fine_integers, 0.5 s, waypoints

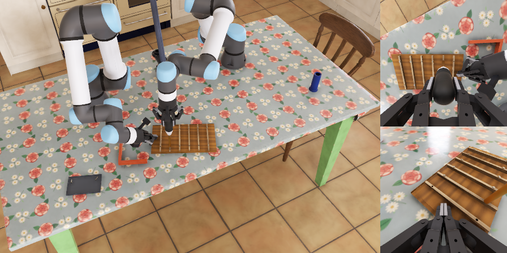R 439 -238 792, -21 74 -64, 96 28 1, 0. L 518 -181 951, 2 -3 -100, -40 -92 2, 36. Camera 1603 -565 2151, -62 28 -73, 42 91 -1
43872,-23767,79193,-14130,-18899,-6703,0,51805,-18096,95058,30473,-6324,362,3578

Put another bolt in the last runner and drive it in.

43748,-23687,78796,-14137,-18936,-6647,0,51764,-18058,96476,30448,-6319,400,2705
